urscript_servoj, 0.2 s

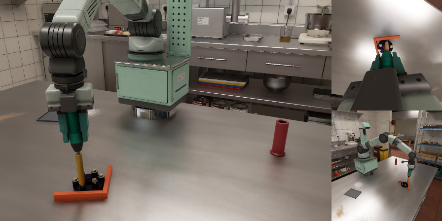R joints -9 59 8 64 -8 58 -16, 607 110 173, -1 0 -100, 56 -83 0, 33. Camera 1084 568 480, -84 -40 -36, -42 91 0
servoj([-0.1587, 1.0278, 0.1374, 1.1129, -0.1417, 1.0200, -0.2859])
rq_move(166)

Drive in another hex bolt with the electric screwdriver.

servoj([-0.1596, 1.0322, 0.1359, 1.1190, -0.1432, 1.0061, -0.2841])
rq_move(255)
